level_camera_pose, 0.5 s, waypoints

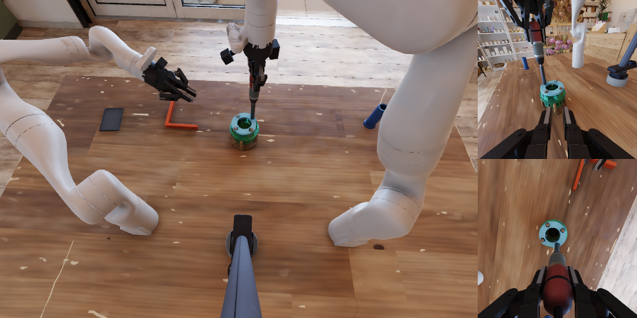R 48 519 524, 0 100 0, -21 0 98, 32. L -172 614 559, 87 34 -37, -41 6 -91, 17. Camera 806, 0 89 45, 100 0 0
R512630381500600500479500598032 L457654390587534463459506409017

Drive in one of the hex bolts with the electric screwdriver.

R512632381500600500480500598000
